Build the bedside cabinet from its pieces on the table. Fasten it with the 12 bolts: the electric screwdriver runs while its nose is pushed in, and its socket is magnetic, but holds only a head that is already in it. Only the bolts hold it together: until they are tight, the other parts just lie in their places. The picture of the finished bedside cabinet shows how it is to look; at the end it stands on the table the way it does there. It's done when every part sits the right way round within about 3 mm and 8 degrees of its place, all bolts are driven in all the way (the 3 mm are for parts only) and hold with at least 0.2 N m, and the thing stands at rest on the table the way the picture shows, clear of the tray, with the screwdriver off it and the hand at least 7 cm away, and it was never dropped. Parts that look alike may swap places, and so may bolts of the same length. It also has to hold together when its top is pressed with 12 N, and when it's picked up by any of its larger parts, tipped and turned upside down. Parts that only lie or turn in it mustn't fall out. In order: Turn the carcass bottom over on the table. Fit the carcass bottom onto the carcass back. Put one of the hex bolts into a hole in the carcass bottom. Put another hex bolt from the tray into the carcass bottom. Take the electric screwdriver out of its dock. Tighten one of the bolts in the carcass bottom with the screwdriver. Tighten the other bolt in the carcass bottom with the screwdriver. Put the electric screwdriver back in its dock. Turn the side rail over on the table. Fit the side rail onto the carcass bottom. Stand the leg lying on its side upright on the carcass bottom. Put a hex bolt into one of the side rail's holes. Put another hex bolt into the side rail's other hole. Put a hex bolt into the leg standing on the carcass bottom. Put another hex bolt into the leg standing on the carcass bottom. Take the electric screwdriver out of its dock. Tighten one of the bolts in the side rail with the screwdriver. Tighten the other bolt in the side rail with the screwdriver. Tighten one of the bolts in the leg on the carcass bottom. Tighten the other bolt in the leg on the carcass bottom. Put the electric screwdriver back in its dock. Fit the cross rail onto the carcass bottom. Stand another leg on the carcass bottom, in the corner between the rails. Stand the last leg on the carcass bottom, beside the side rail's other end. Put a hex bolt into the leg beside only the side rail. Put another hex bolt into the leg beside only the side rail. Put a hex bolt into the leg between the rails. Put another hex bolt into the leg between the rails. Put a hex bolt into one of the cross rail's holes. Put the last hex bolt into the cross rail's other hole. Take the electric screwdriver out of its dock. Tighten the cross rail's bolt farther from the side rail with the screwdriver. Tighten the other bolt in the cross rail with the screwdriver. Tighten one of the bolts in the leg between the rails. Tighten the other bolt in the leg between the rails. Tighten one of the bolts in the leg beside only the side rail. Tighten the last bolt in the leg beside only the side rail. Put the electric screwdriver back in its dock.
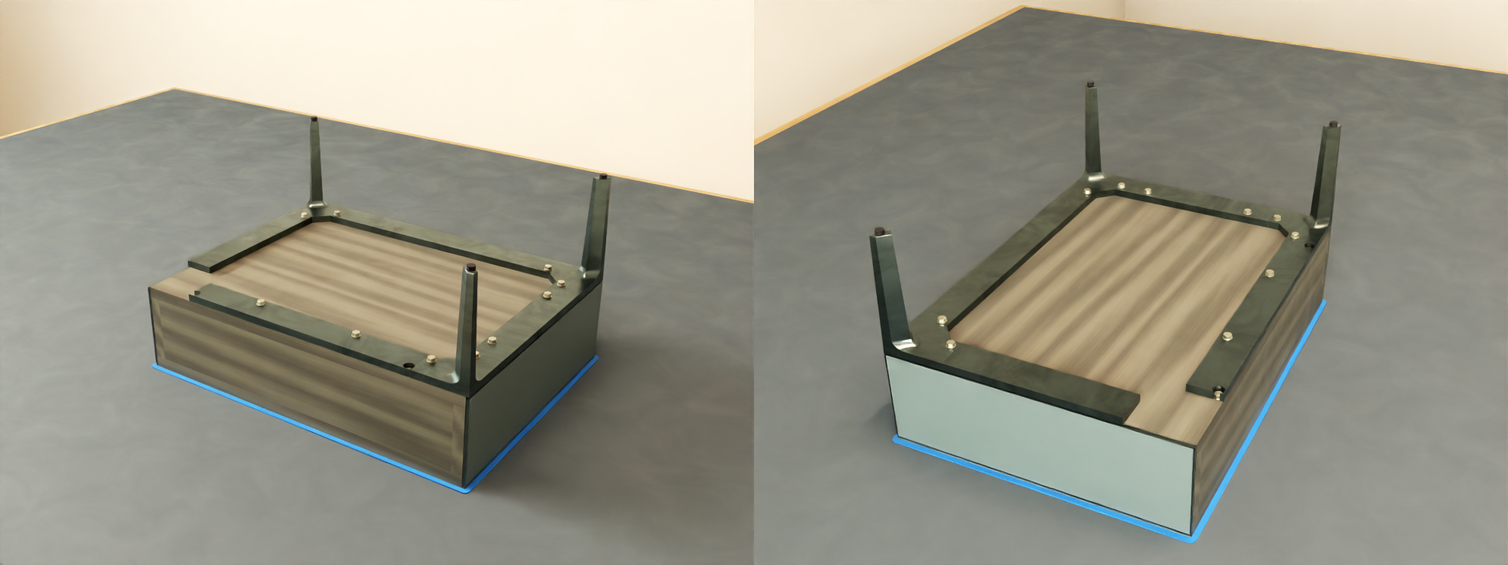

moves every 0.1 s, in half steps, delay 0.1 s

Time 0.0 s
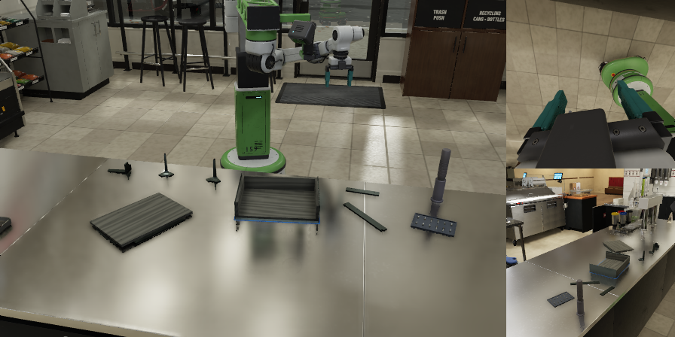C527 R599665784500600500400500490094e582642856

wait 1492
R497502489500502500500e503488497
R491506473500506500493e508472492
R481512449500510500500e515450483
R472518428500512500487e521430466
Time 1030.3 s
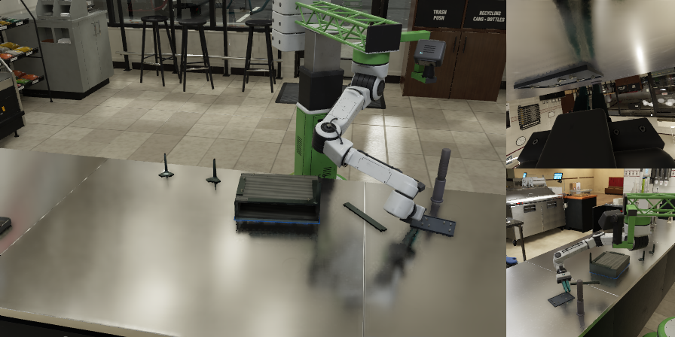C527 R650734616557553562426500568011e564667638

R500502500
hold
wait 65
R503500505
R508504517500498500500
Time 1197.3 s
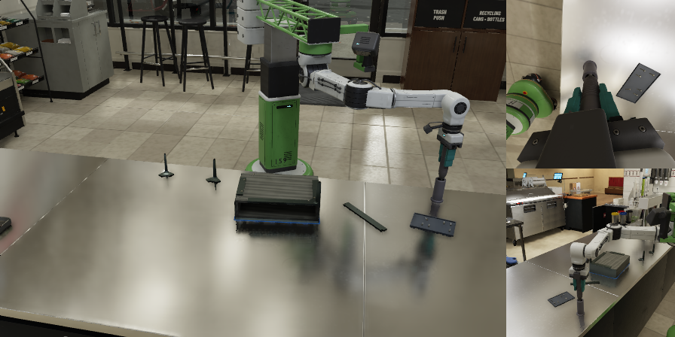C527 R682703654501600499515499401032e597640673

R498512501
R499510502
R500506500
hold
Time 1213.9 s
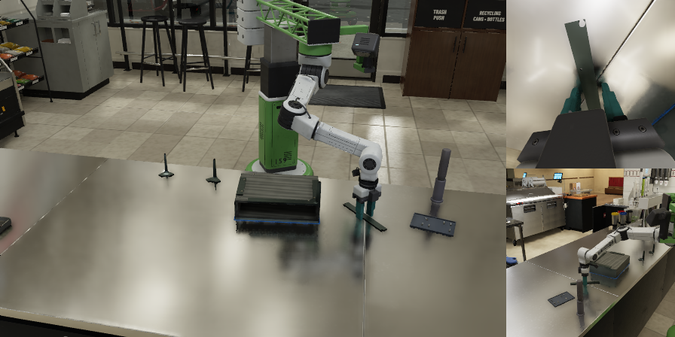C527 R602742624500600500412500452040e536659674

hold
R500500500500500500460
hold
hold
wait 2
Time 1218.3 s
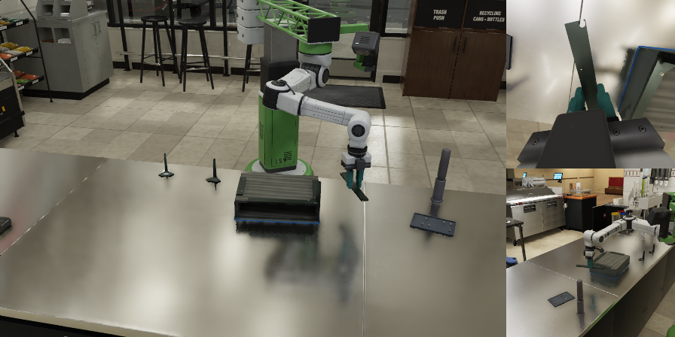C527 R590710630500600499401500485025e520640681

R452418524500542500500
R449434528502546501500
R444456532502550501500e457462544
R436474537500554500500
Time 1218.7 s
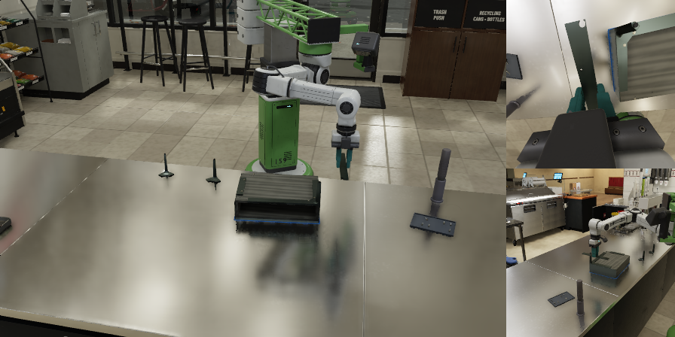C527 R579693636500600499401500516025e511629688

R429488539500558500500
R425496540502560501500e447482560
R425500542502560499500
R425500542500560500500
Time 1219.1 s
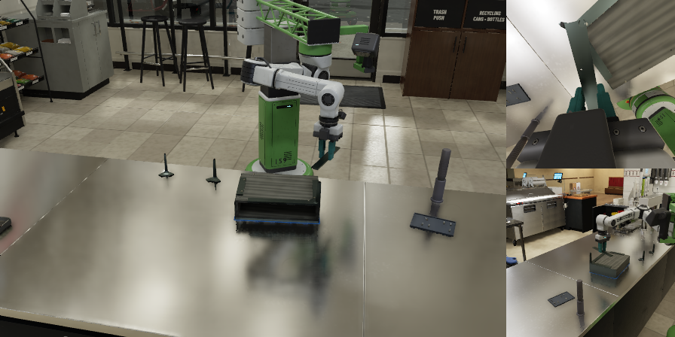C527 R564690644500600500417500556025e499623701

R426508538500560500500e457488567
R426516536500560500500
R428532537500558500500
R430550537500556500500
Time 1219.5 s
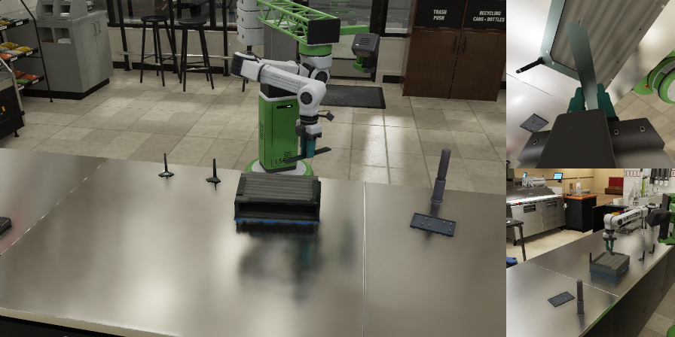C527 R548692652500600500451500587025e489621715

R432564538502554501500
R432568538502552501500e471528554
R441566534500544500500
R455562527500536500500
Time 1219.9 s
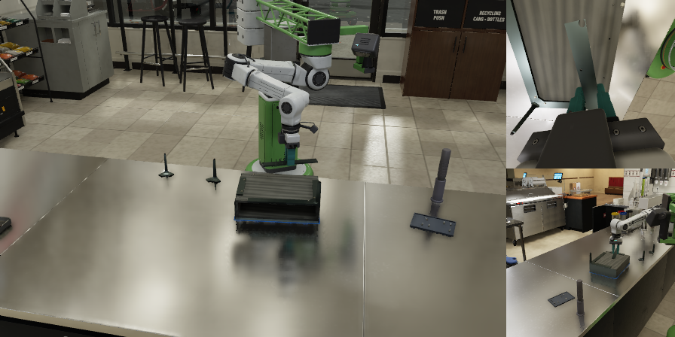C527 R532705660500600501490499600025e482627727

R473552516499524502500
R486544507499510502500
R493532502e498516499
R498520499
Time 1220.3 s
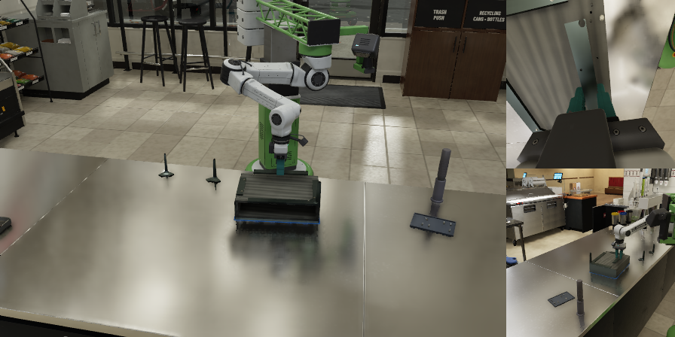C527 R526717664500600501509499600025e479634732

R500508500
hold
hold
hold
hold
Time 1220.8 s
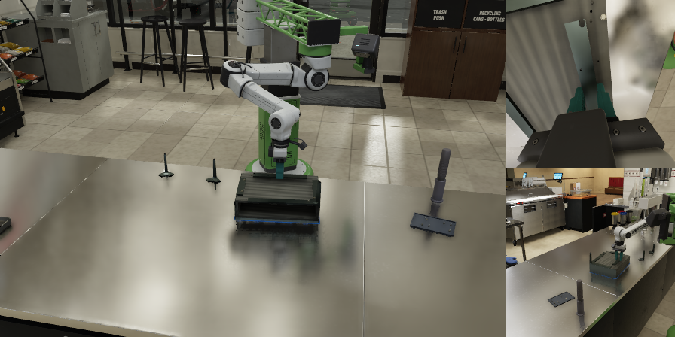C527 R525720664500600500509500600025e479636732

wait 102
R502500509498502499500
R503502521
R501502527
R499502527
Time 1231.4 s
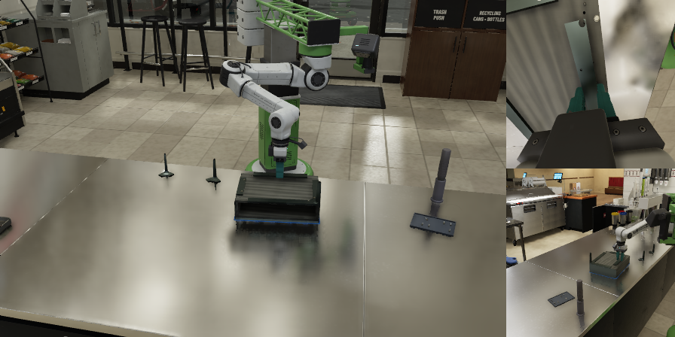C527 R526720667500600500510500600025e478636734

R499504520
R500506515
hold
R501502502
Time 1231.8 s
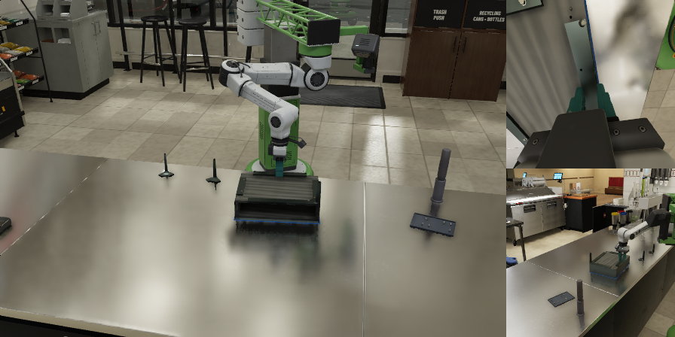C527 R525721671500600500510500600025e477636738

hold
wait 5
R500500500
R500504500499500502500
R498506501
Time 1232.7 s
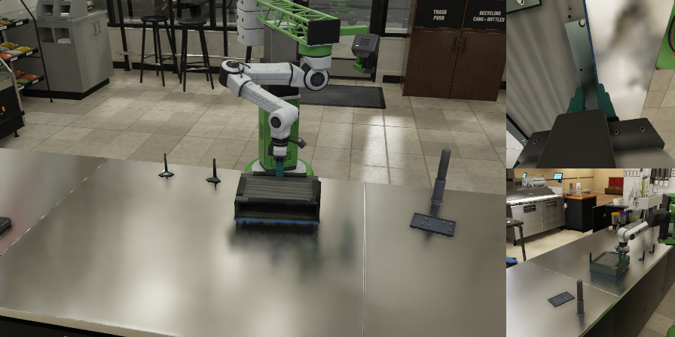C527 R526721671500600500510500600025e477637738

R498508501
R498510501
hold
hold
hold
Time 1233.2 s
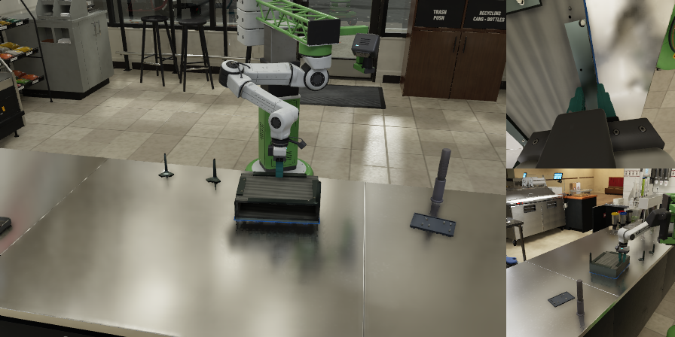C527 R525722671500600500510500600025e477637738

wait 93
R498506499
R498498499
R500492494
R500490485e503490488
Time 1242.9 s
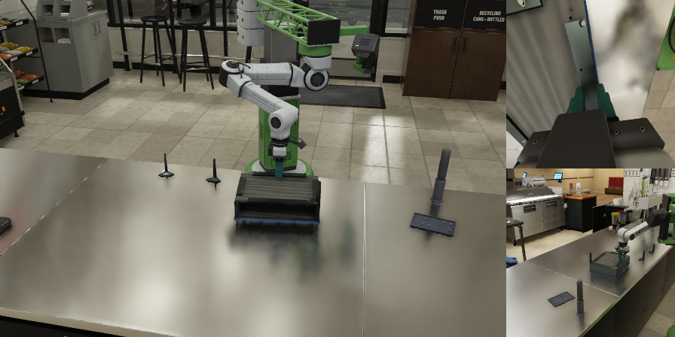C527 R525721671499600500510501600025e477637738

R497492479
R496494476
R499496479
R500496485
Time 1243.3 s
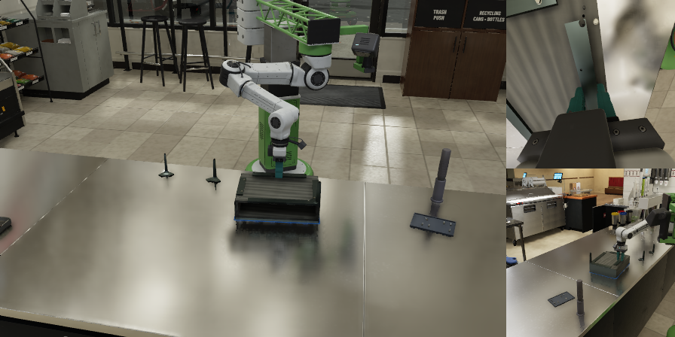C527 R525720666499600500510501600025e478636735

R500498492
hold
hold
hold
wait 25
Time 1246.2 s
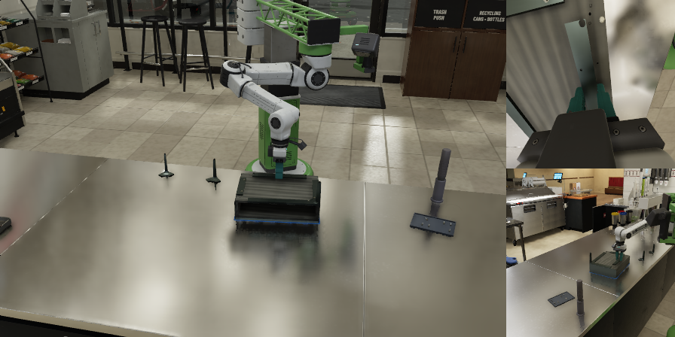C527 R525720665499600499510501600025e479636733

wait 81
R499500502
R501500513
R502502523
R503504528
R502504523
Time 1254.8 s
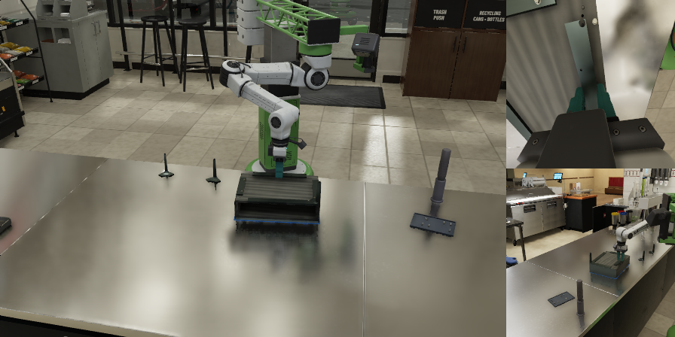C527 R525720668499600499510501600025e478636735

R502504515501500498500e497496512
R500504508
hold
hold
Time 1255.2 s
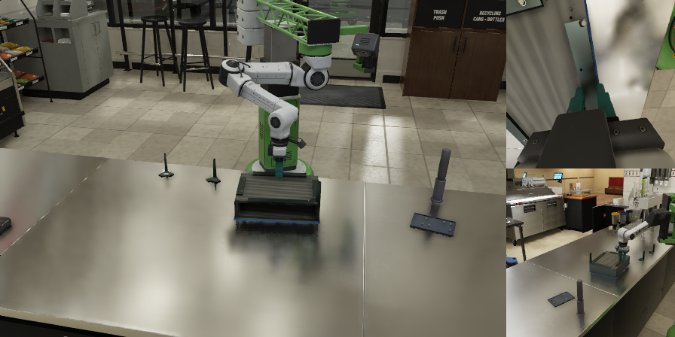C527 R525721671500600500510500600025e477636738

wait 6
R500502500
R499504502498500501500
R501506502
R501508502500500500500
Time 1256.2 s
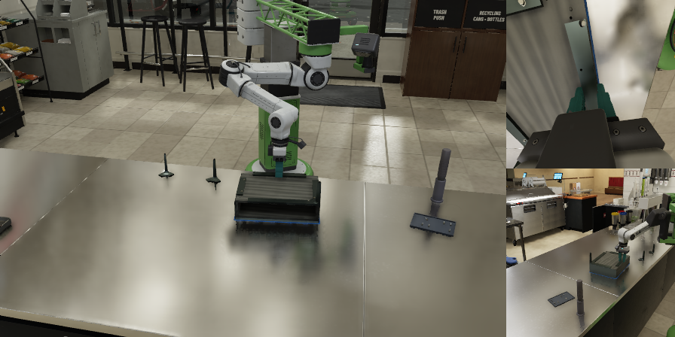C527 R525722671499600498510502600025e477636738

hold
hold
hold
hold
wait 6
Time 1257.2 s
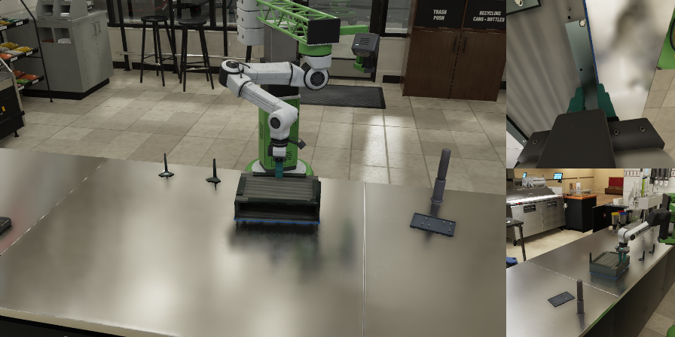C527 R525722671500600499510501599025e477637738

hold
hold
hold
hold
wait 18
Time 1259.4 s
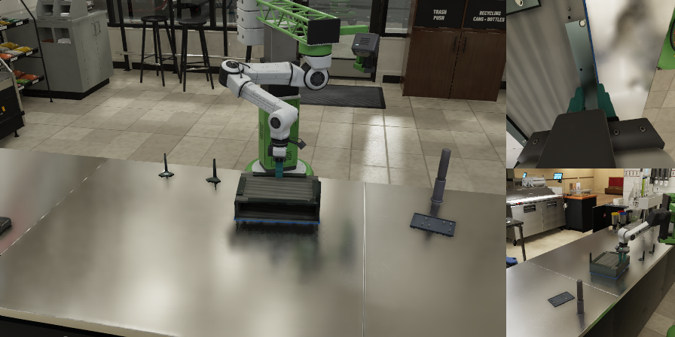C527 R525722671500600499510501599025e477637738

hold
hold
hold
hold
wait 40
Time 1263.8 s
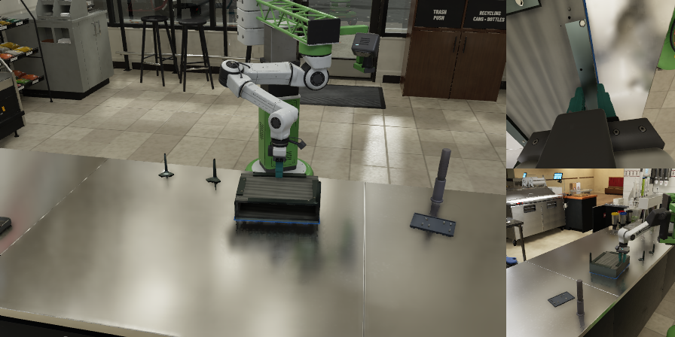C527 R525722671500600499510501599025e477637738

hold
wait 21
R500500500
R499498502
R500498500
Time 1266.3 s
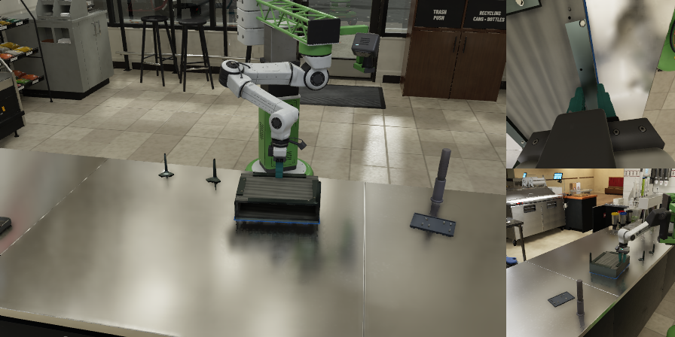C527 R525722671499600499510501600025e477637738

R501498498
R501500498
R500502500500498500500
hold
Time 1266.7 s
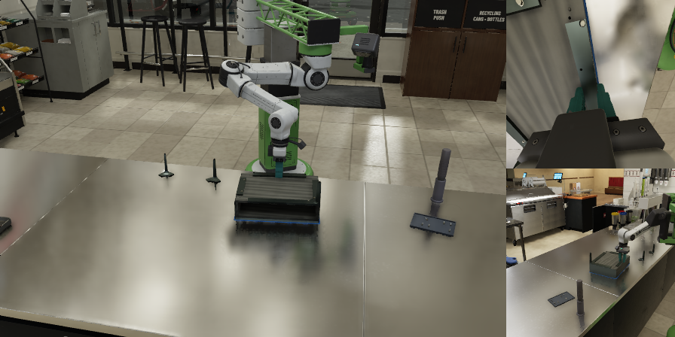C527 R525722671499600499510501600025e477637738

hold
hold
hold
hold
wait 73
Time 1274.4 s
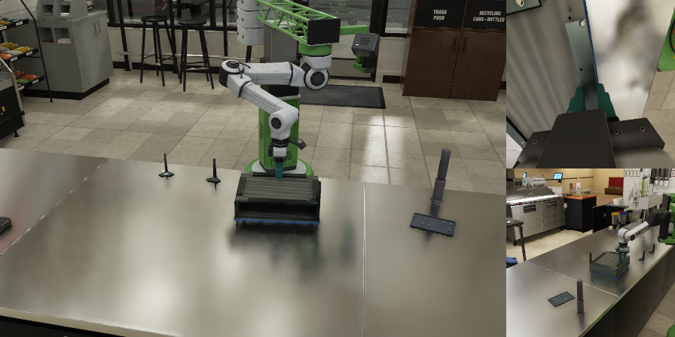C527 R525722671499600499509501600025e477637738

hold
hold
hold
hold
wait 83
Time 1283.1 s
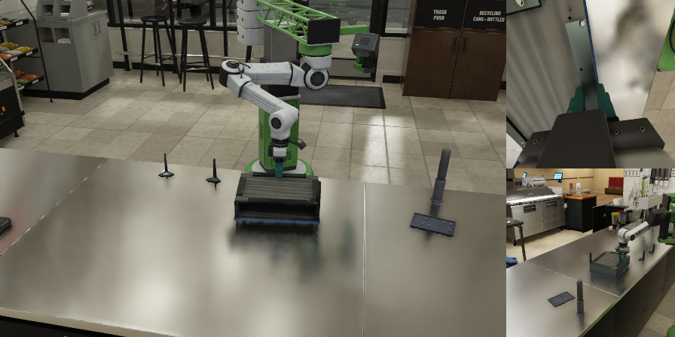C527 R525722671499600499509501600025e477637738

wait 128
R502502501
hold
hold
hold
hold
hold
hold
hold
hold
hold
hold
hold
hold
hold
hold
hold
hold
hold
hold
hold
hold
hold
hold
hold
hold
hold
hold
hold
hold
hold
hold
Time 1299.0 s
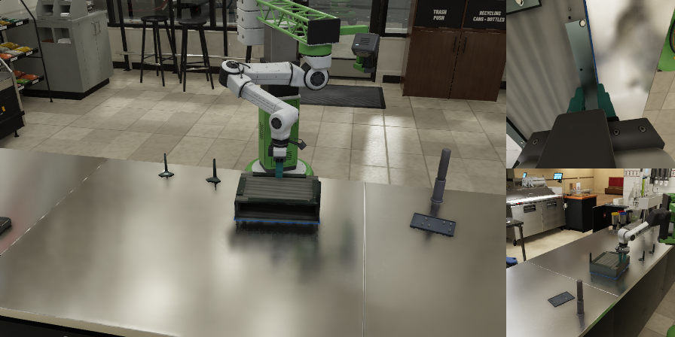C527 R525723671499600499509501600025e477637738

hold
hold
hold
hold
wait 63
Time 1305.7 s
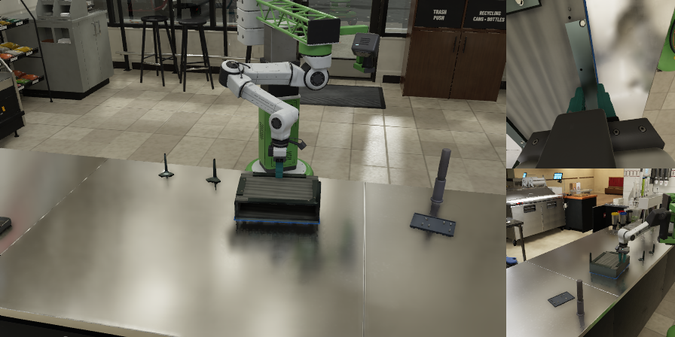C527 R525723671499600499509501600025e477637738

hold
hold
hold
hold
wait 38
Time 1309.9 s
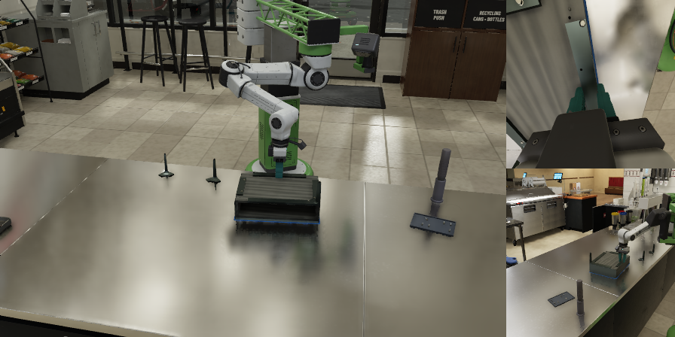C527 R525723671499600499509501600025e477637738

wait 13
R502502501499500498514
R502502501499500498513
hold
hold
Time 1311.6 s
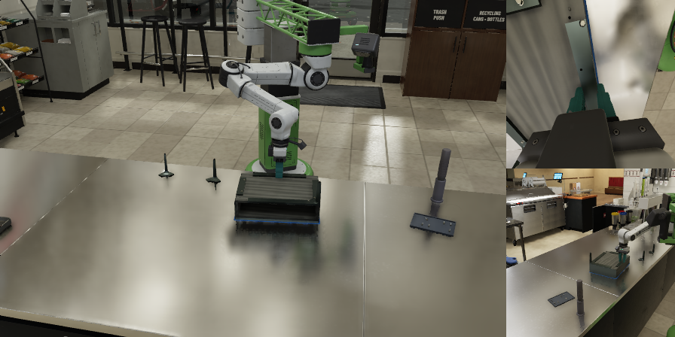C527 R525723671499600499509501600025e477637738

hold
hold
R498498499
R498484499
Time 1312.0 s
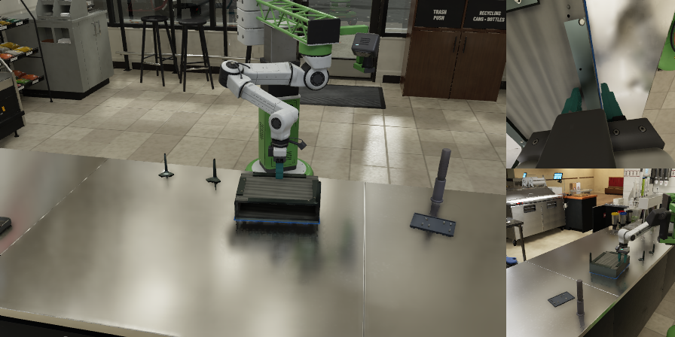C527 R525723671500600499509502600038e477637738

R494468498500502500500
R469468494501508498500
R438476483499516496500e497482528
R413488477500522494500
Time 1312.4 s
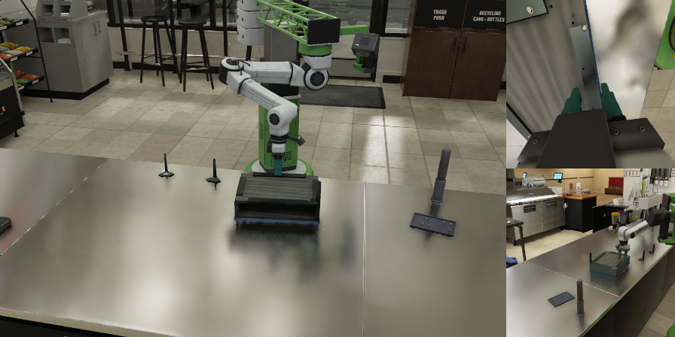C527 R522718671500600499512501599038e477634740

R399496475498524493500
R391500475498526493500e493510525
R389496474497528495500
R392492479497528495500
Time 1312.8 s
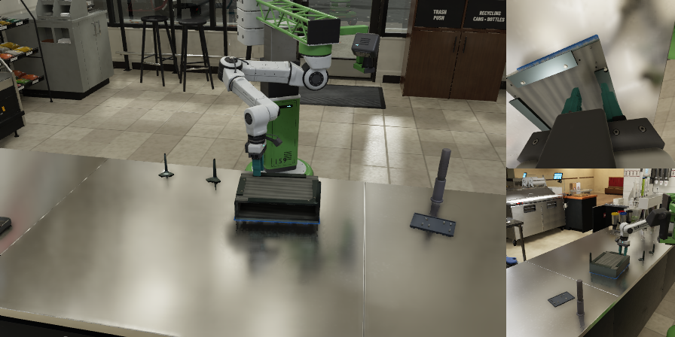C527 R502716665505600497529501596038e475635747

R396488486498528493500
R400486494498530493500e499502510
R403492499497530495500
R401494506495530495500
